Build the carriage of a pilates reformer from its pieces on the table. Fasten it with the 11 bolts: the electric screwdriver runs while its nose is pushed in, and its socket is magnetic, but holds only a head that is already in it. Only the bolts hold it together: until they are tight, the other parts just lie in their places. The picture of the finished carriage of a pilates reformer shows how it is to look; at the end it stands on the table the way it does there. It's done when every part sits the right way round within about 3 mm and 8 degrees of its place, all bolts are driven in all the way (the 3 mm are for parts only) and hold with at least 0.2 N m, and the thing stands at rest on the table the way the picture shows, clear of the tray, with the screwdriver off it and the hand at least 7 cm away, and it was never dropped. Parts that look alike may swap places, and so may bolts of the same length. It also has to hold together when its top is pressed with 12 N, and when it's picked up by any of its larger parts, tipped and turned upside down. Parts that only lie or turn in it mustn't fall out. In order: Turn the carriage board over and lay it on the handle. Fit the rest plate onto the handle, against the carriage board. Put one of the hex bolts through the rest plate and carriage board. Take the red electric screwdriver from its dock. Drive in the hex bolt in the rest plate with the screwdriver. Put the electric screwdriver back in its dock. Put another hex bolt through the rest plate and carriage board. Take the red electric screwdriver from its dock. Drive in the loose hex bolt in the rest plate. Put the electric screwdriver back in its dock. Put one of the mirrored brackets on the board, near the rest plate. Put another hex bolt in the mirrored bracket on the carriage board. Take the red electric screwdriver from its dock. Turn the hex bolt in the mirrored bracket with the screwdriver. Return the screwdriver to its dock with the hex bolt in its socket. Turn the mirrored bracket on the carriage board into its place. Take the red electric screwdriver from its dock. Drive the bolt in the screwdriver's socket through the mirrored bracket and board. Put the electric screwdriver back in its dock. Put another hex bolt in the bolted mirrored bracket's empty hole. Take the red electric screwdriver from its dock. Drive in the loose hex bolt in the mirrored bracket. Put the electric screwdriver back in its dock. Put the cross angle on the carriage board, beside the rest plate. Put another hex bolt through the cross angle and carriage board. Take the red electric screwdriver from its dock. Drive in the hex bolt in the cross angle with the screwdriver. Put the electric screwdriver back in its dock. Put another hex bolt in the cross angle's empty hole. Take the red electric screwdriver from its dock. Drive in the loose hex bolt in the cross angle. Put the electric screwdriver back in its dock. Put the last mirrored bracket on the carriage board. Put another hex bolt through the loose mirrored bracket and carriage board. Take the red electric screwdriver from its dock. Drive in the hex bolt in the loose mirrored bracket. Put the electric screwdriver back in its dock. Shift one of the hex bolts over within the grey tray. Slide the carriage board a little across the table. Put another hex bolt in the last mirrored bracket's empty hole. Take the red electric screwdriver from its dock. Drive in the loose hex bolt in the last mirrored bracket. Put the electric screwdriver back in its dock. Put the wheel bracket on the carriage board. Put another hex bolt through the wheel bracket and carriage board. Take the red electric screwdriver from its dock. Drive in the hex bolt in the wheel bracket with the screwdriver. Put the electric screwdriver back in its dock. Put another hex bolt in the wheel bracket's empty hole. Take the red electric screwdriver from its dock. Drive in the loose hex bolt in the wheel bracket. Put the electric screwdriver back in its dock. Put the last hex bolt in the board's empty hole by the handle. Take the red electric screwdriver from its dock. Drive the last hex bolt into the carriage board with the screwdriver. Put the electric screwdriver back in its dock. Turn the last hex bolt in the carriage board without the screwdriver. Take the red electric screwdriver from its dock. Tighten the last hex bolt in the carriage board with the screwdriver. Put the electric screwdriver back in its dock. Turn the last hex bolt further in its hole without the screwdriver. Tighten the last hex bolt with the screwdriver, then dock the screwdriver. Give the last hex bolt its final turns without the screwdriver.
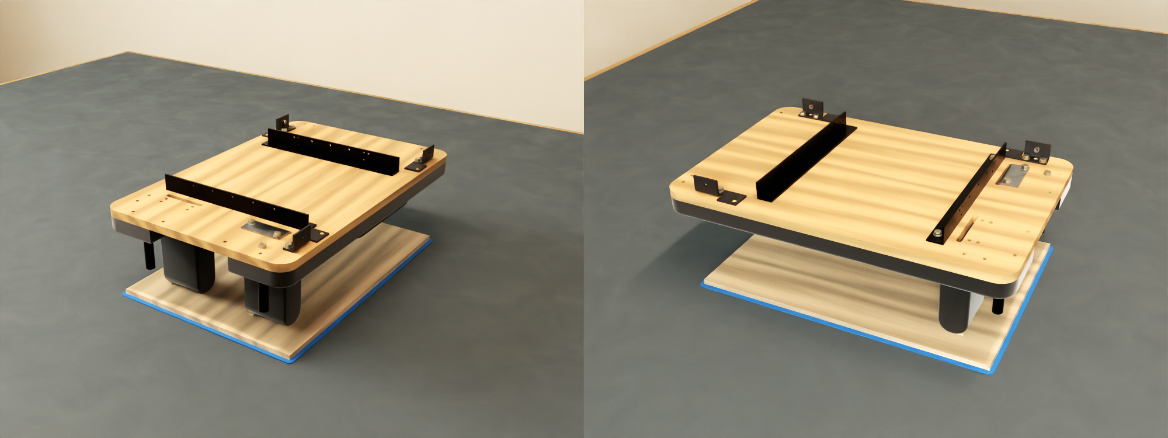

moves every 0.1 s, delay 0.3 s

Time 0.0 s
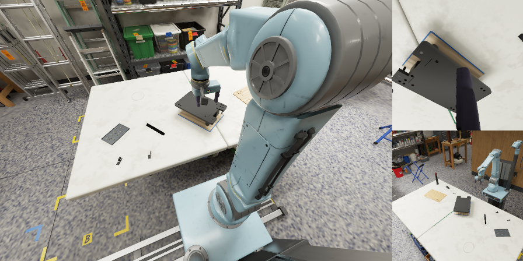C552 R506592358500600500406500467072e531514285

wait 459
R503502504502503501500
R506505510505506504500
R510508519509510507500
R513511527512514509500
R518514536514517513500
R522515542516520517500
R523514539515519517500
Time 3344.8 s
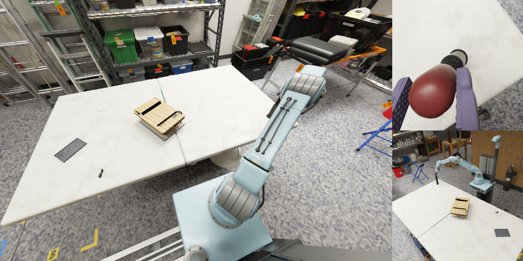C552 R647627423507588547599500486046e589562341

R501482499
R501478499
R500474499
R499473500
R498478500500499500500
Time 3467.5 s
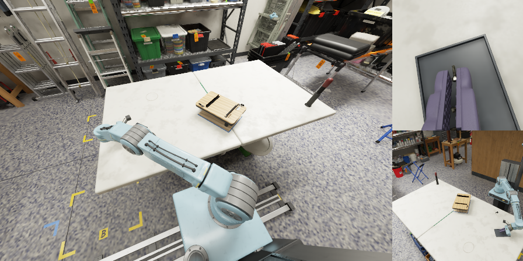C552 R404666391544558568582505443007e446602322

R520494509506522524500
R520494508506523524500
R521495507506524524500
R521496507506525522500
R521497508506525521500
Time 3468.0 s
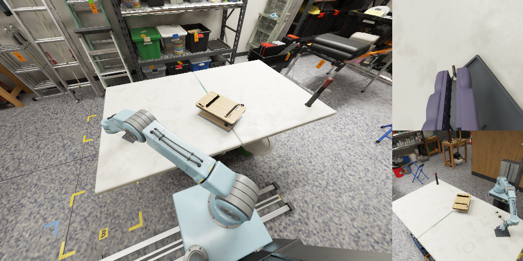C552 R413663395541568561548541422007e453588328

R521497508505526521500e520484515
R521496507505527521500
R521496507505527519500
R521496506504527519500
R521495508504527518500
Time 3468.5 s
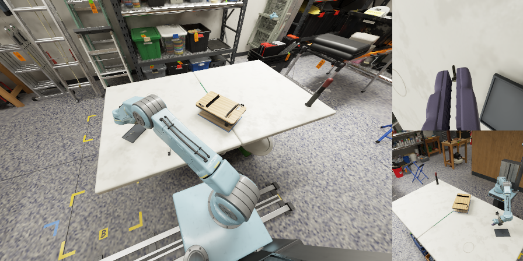C552 R425661399536578551487558420007e463577335

R521496508503528517500
R521496507503529517500
R521495508503530516500
R521495508502530515500
R521495508502530514500e520491510
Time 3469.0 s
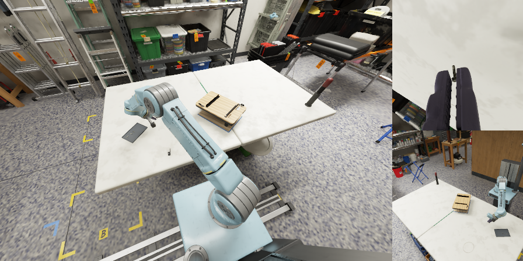C552 R437659403531586540431549447007e473569340

R520495507502530513500
R519496507501530512500
R520496508500531512500
R521494509500531511500
R521493509500532510500
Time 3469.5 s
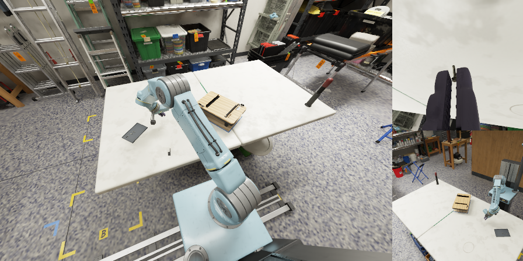C552 R448656407525593528404526499007e483564345

R520494508500532509500
R520495507499532509500
R520495507499532508500
R520496508498532507500e516500508
R520496508498533506500
